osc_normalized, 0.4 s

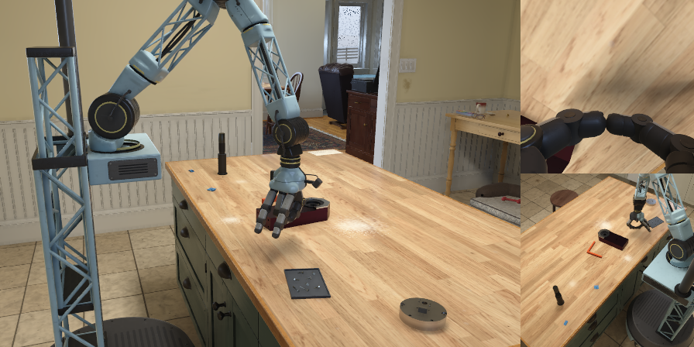R 527 -258 832, -1 1 -100, -81 -59 0, 0, tips 0 -13 156, 30 119 162, 0 8 158, -30 118 162. Camera -14 -1526 1362, 32 91 -26, 94 -33 0

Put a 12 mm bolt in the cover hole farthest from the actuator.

[-0.168, -0.504, -0.080, 0.001, 0.000, 0.363, 0.94, 0.000, 0.000, 0.000, 0.000, 0.000, 0.000, 0.000, 0.000, 0.000, 0.000, 0.000, 0.000]
